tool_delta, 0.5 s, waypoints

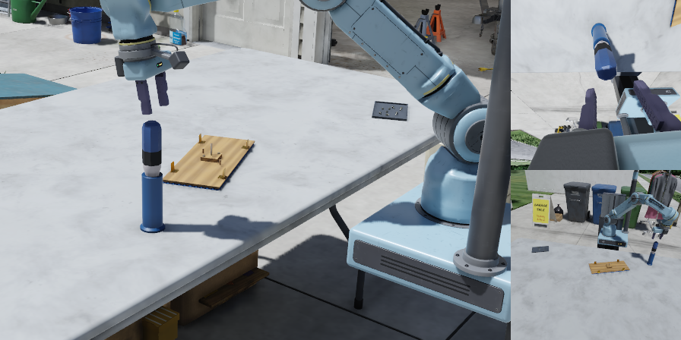R -174 432 1369, 16 99 -7, 39 0 92, 50. Base. Camera 680, 1 37 93, 100 -4 0

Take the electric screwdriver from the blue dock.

R514498577500500501500 B500500500
